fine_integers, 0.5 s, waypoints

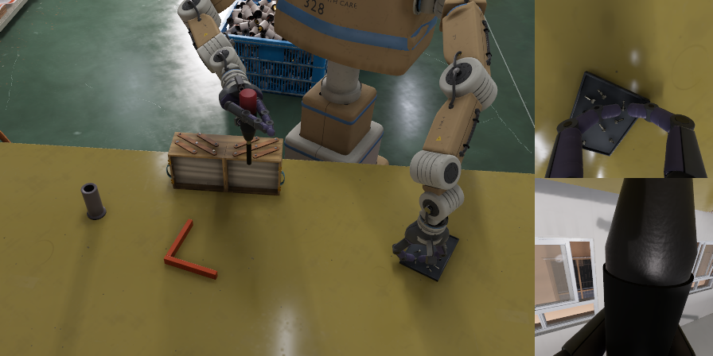R 616 102 1114, 64 77 0, -77 64 0, 0, tips 0 23 143, 0 30 158. L 451 451 769, -8 -5 -100, 50 -87 0, 8, tips 0 13 130, 0 -12 130. Base. Camera 1282 576 1781, -60 -39 -70, -56 83 1
61614,10175,111441,-6811,14661,6806,0,0,2308,14311,0,2992,15759,45122,45148,76946,30069,8035,-1412,767,0,1268,12977,0,-1160,13047,0,0,0

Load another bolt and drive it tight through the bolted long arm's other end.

61618,10192,111488,-6845,14722,6788,0,200,6097,10217,-200,-3123,13558,45095,45126,76004,30084,8030,-1348,510,0,1007,13011,0,-902,13081,-2,5,-2
